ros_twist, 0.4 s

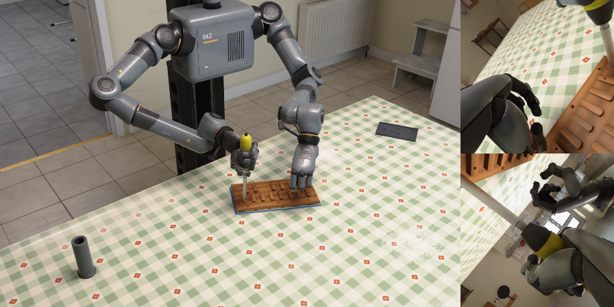R 630 -235 179, 84 -54 -5, 54 84 -5, 0, tips 38 57 105, 24 36 71, 6 36 70, -12 32 64. L 665 -66 70, 0 -1 -100, -72 70 0, 1, tips 17 -34 107, 25 -59 109, 6 -44 75, -13 -40 67. Base. Camera 1553 -823 950, -72 43 -55, 52 86 -2

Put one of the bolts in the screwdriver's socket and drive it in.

right_twist: {linear: {x: 0.000, y: 0.001, z: -0.002}, angular: {x: 0.00, y: 0.00, z: 0.00}}
right_gripper: {position: 0.000}
right_thumb: {thumb_x: 0.000, thumb_y: 0.000, thumb_z: 0.000}
right_index: {index_x: 0.000, index_y: 0.000, index_z: 0.000}
right_middle: {middle_x: 0.000, middle_y: 0.000, middle_z: 0.000}
right_ring: {ring_x: 0.000, ring_y: 0.000, ring_z: 0.000}
left_twist: {linear: {x: 0.000, y: 0.000, z: 0.000}, angular: {x: 0.00, y: 0.00, z: 0.00}}
left_gripper: {position: 0.001}
left_thumb: {thumb_x: 0.000, thumb_y: 0.000, thumb_z: 0.000}
left_index: {index_x: 0.000, index_y: 0.000, index_z: 0.000}
left_middle: {middle_x: 0.000, middle_y: 0.000, middle_z: 0.000}
left_ring: {ring_x: 0.000, ring_y: 0.000, ring_z: 0.000}
cmd_vel: {linear: {x: 0.000, y: 0.000}, angular: {z: 0.000}}
